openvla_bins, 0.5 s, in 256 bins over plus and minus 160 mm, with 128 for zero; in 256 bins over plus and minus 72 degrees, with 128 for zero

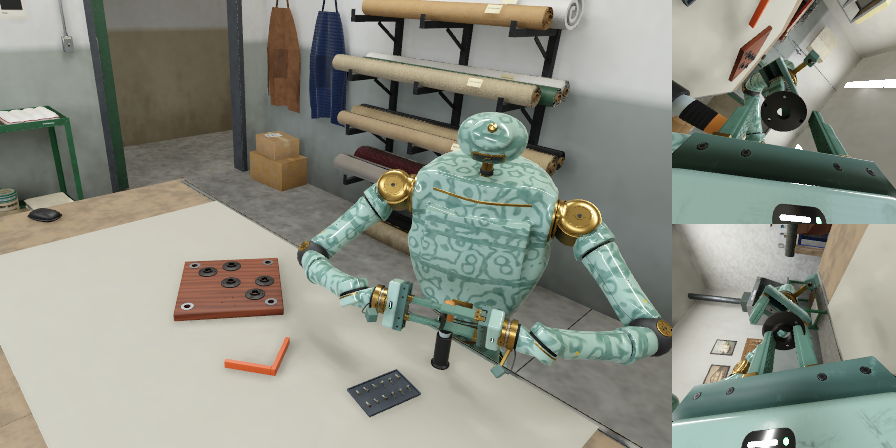R 233 209 1160, 91 20 -36, -17 98 12, 27. L 252 213 1151, -91 -20 36, -18 -60 -78, 74. Base. Camera 863, 4 -91 -42

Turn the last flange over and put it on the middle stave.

78 126 144 133 124 137 0 176 137 110 114 134 114 162 128 128 128
